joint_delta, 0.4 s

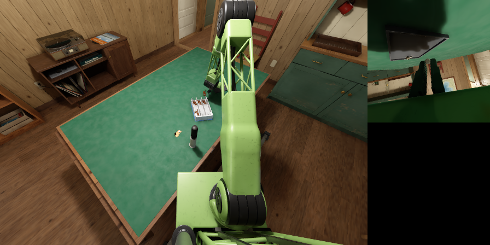R joints 1 56 109 -141 42 -12, 993 -117 41, 70 -43 -57, 52 86 0, 10. Torso joints 638. Base. Head 0 54. Camera 13 195 790, 59 0 -81, 0 -100 0

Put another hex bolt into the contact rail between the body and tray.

R496485499530487508490 B500500500
